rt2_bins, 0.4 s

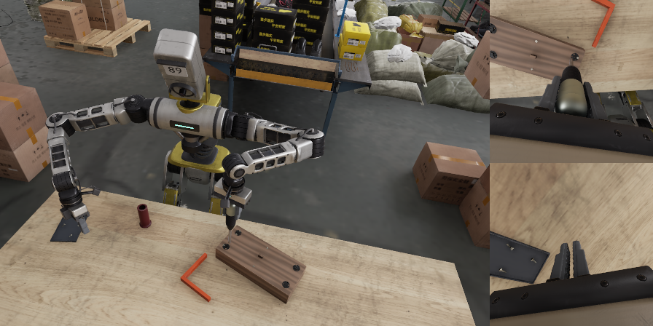R 456 -279 83, 18 22 -96, 51 82 28, 7. L 384 255 257, 0 0 -100, -29 -96 0, 36. Base. Camera 1074 384 1077, -75 -11 -65, -20 98 7

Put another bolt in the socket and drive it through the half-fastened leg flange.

0 127 67 108 59 106 159 235 128 128 126 128 128 128 196 128 128 128
